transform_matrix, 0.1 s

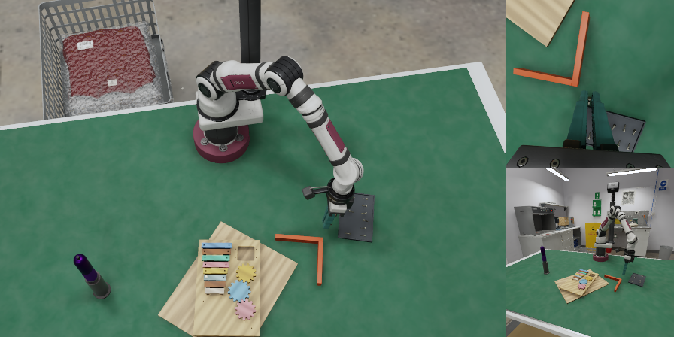R 350 244 60, 7 -13 -99, -98 16 -9, 6. Camera 978 -49 1504, -50 7 -87, 16 99 -1
matrix: -0.165 -0.984 0.065 0.350 -0.979 0.155 -0.133 0.244 0.121 -0.086 -0.989 0.060; gripper: 0.006

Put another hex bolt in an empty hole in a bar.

matrix: -0.077 -0.992 0.104 0.369 -0.942 0.038 -0.335 0.193 0.328 -0.124 -0.937 0.071; gripper: 0.000
